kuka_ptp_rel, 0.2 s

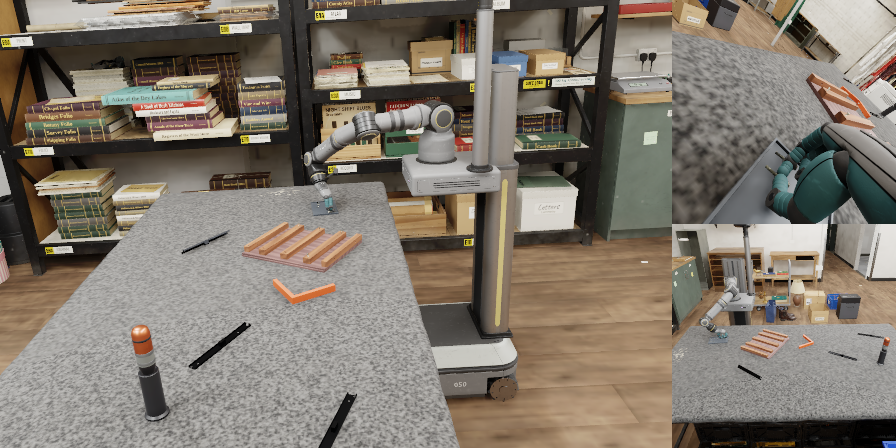R joints -18 88 -55 73 -90 -96 28, 463 -19 1, -11 4 -99, -18 98 6, 0, tips 15 33 90, 16 44 92, 5 37 59. Torso joints 583. Base. Camera 426 2032 743, 1 -93 -36, -100 1 -6

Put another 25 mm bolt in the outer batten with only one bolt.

; hold
